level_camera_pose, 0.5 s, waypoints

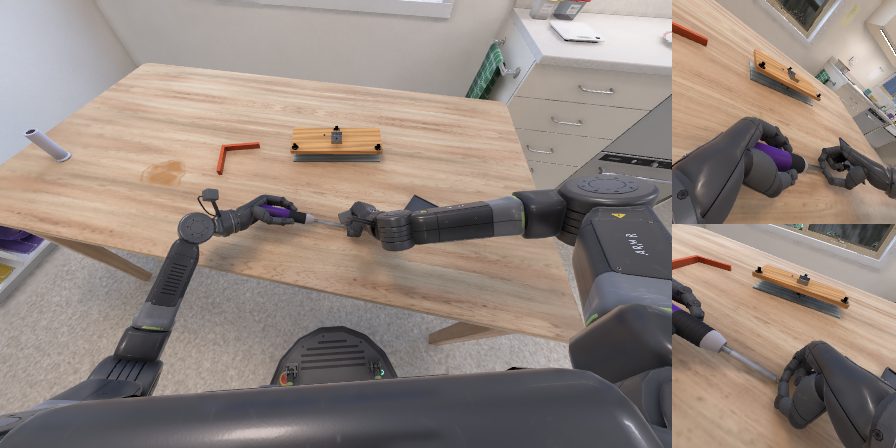R 38 562 342, -38 93 3, 3 -1 100, 0, tips 18 39 106, 19 51 108, 6 44 66, -10 42 59, -21 41 54. L -120 506 347, 94 33 -9, -3 -19 -98, 23, tips 15 -26 124, 24 -63 125, 6 -64 125, -10 -43 56, -22 -42 51. Base. Head -3 53. Camera 558, 0 85 53, 100 -1 0
R510641335462593503503499600000t500500500i500500500m500500500r500500500l500500500 L470627337594533491497481402023t500500500i500500500m500500500r500500500l500500500 B500500500 E500500

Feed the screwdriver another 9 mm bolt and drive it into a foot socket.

R508641336t500503499i501498498m500500499r500500499l500500499 L470627337594534491497481402008t502476493i498511496m500510496
